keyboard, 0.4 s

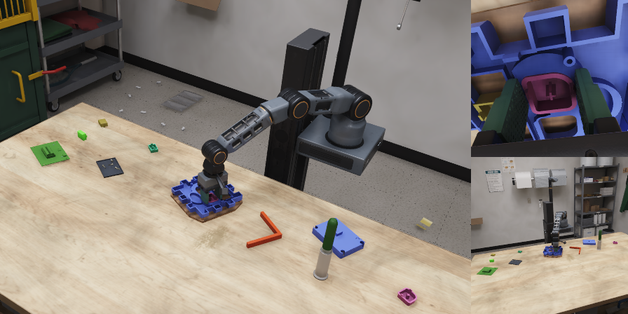R 3 1162 1493, 0 100 0, -82 0 -57, 48. Base. Camera 1964, 4 55 83, 100 -8 0

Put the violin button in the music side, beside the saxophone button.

> d1 r13
